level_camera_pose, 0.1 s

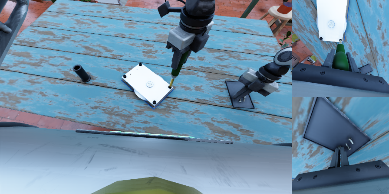R 430 457 224, -22 95 -22, 72 0 -70, 4. L 114 277 266, 1 100 0, 78 -1 62, 34. Base. Head 4 64. Camera 1234, 0 90 44, 100 0 0
R607614306478595478572500430004 L528569317501600500578499562034 B500500500 E500500

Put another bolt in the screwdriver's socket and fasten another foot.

R607614306479595478572500430000 L528570317502600500578499562000
